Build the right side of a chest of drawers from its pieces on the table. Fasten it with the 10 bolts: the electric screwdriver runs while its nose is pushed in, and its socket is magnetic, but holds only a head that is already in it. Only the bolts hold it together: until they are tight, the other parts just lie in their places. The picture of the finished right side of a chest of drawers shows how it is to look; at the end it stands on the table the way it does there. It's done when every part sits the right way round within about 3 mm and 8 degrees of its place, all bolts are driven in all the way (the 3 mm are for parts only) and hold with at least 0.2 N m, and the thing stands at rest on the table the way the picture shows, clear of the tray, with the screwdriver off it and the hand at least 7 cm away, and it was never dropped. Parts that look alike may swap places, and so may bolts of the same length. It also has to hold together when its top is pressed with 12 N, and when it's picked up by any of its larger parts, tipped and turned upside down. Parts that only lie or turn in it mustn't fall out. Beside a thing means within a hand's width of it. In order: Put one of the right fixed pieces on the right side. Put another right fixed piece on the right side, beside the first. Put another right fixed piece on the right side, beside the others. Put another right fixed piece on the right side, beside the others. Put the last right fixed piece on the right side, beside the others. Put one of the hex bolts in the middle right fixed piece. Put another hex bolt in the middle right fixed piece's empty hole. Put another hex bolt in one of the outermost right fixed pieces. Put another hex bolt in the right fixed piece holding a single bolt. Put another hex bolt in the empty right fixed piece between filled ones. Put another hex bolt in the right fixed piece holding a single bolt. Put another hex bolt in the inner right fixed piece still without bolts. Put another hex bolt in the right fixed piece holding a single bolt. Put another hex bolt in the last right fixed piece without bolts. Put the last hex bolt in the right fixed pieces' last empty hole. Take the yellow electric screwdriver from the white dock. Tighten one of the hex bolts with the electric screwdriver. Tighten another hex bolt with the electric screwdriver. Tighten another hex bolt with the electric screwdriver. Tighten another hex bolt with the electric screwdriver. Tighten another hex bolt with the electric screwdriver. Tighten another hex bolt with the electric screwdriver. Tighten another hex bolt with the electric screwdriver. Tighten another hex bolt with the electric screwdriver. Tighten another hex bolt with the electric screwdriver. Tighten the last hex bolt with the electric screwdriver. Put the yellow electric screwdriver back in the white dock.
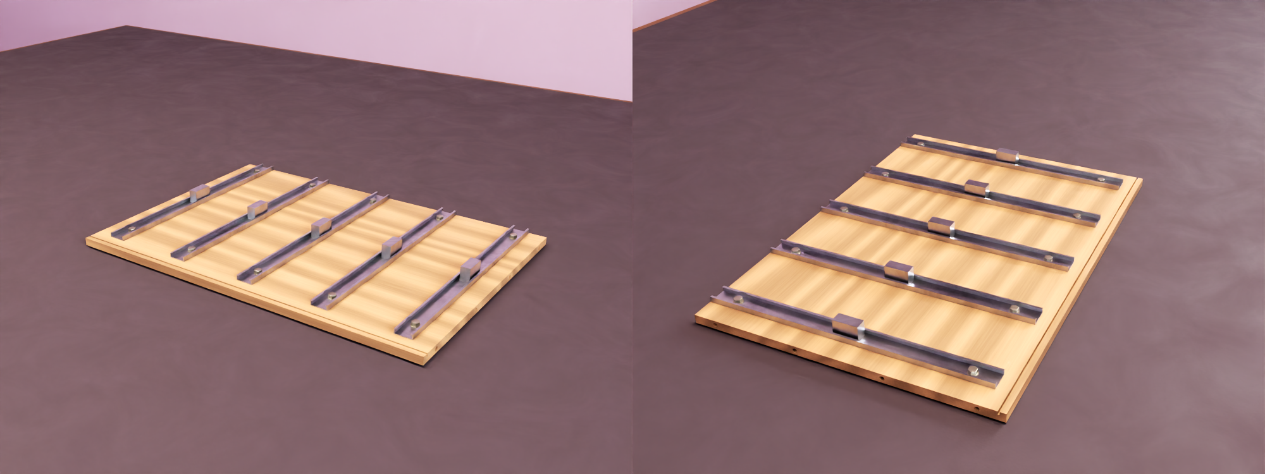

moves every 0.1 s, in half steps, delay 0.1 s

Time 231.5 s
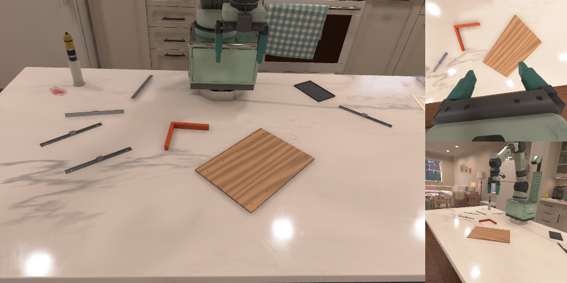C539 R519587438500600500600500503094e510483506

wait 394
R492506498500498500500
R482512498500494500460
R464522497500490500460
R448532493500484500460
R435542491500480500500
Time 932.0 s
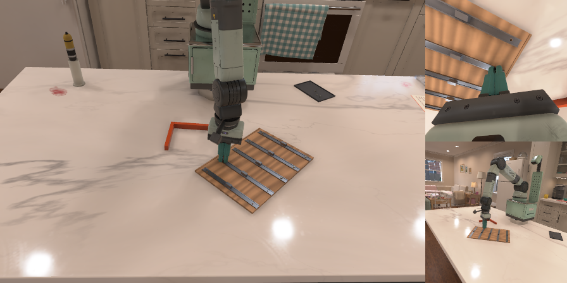C539 R514660425500600500402500518004e506526456

hold
hold
hold
hold
hold
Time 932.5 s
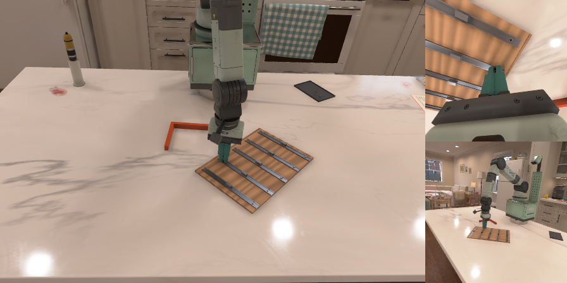C539 R514660425500600500402500518004e506526456

hold
R498502500
R496502499
hold
hold
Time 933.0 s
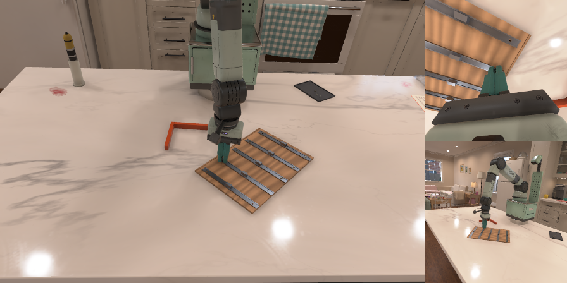C539 R514661425500600500402500518004e505527456

hold
hold
hold
hold
hold
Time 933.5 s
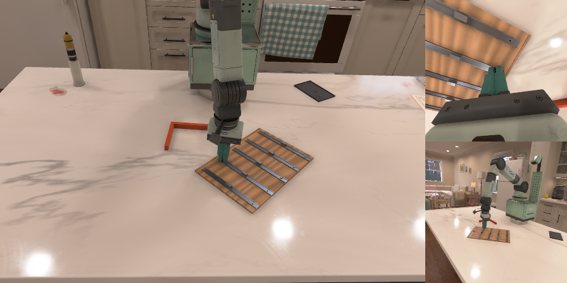C539 R514661425500600500402500518004e505527456

hold
R500500500500504500500
R502502500500512500500
R502502500500532500500
R502502500500560500500
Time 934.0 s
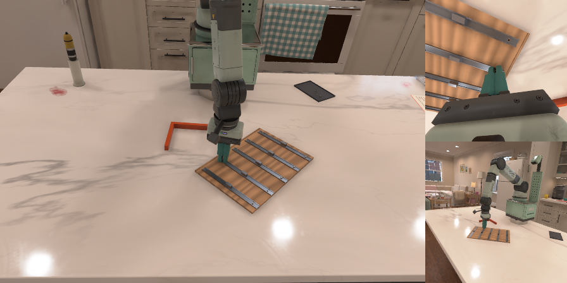C539 R514661425500600500403500525004e506527456

R502502500500586500500
R502502500500598500500
R502502500500606500500
R502502500500606500500
R502502502500608500500e534502503
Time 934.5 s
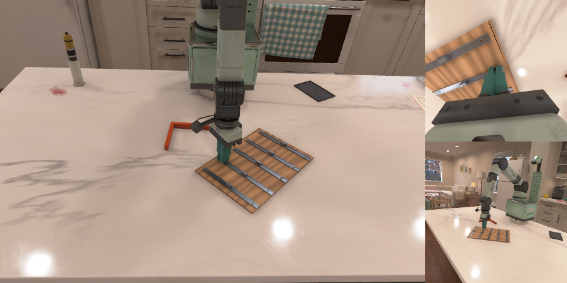C539 R514661425500600499455500589004e512526457

R500502502500608500500
R500502502500608498500
R500502502502606498500
R502502502502606500500e544508505
R502502502502606500500
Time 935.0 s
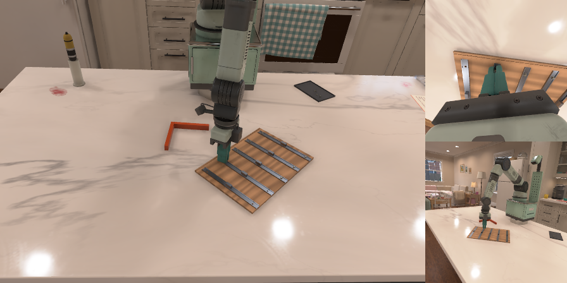C539 R514661425501600499552500585004e519527457

R502502502502606500500
R500502502502606500500
R500502502500606500500e545514507
R500502502500606500500
R500502500502606500500
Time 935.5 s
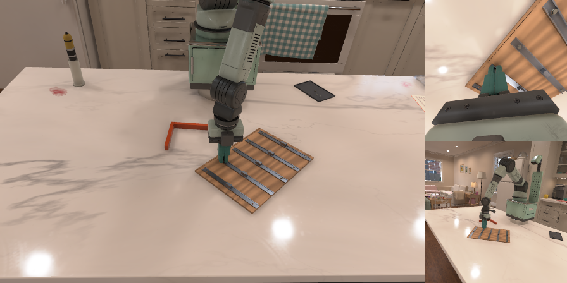C539 R514661425500600499600500502004e531529459

R500502500502608500500
R502502502500606500500
R502502502500606500500
R500502502500604500500e539522508
R502502500500606500500
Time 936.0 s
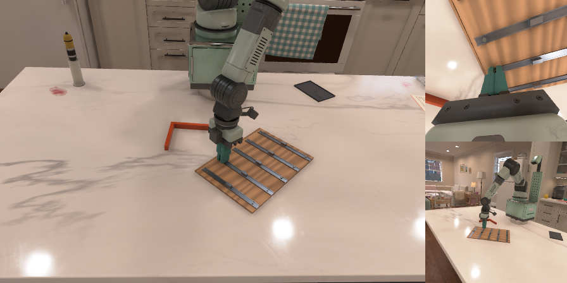C539 R514661425500600499555500417004e541533461

R502502500500608500500
R500502500500606498500
R500502502500606498500e527522508
R500500502500606500500
R500502502502606500500
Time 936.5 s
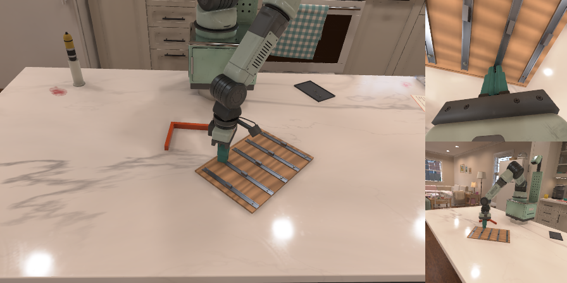C539 R513661425500600499459500409004e550539463

R500502500502606500500
R500502500500608500500e523520507
R502502500500606502500
R500502500500606500500
R500502500500608500500
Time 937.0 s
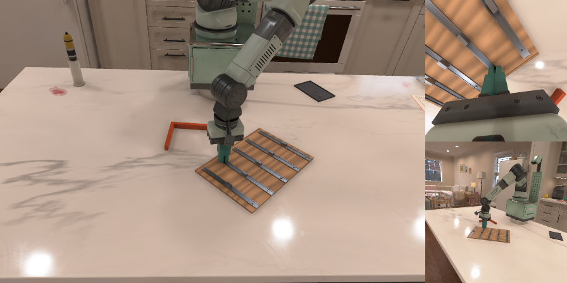C539 R514661425500600500401500486004e555544464

R500502500500606500500e515516505
R502500500500608500500
R502500500500580500500
R502500500500538500500
R502500500500510500500
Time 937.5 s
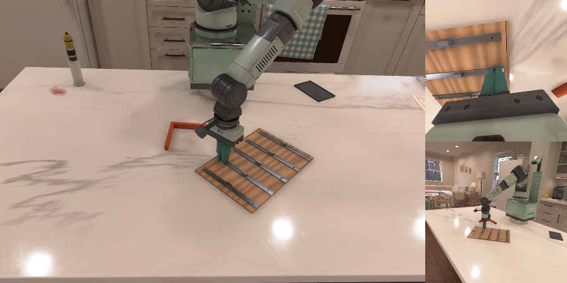C539 R514661425500600499425500566004e558546466

hold
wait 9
R500500500
R500498500
hold
R500496500
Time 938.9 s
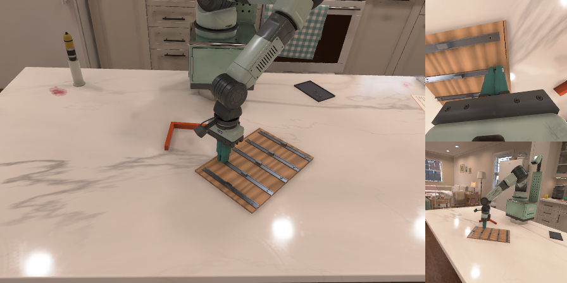C539 R514661425500600499426500567004e558546466

R500494500
hold
hold
hold
hold
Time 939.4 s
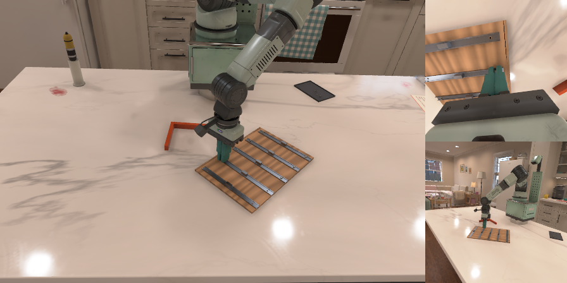C539 R514660426500600499426500567004e558546466

hold
hold
hold
hold
hold
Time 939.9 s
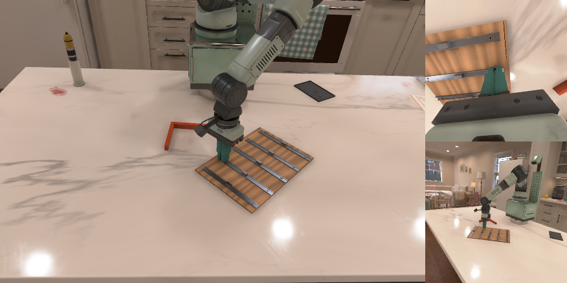C539 R514660426500600499426500567004e558546466

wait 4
R500498502500500500508
hold
R500500500
hold
R500502500500500500514
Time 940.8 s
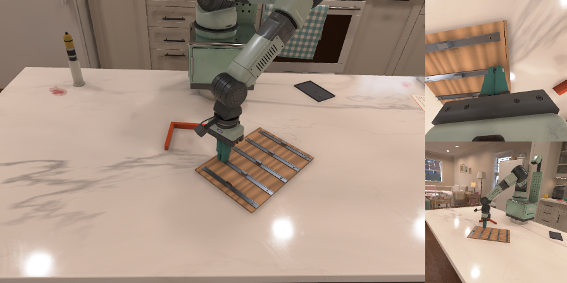C539 R514660426500600500426500567005e558546466

R500500500500500500507
R500500500500500500497
hold
hold
R500500500500500500497
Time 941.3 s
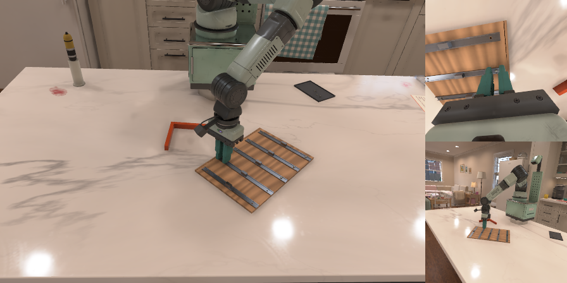C539 R514660426500600499426500567016e558546466

hold
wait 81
R500498500
R498494502
R498488502
R500482500e505494505
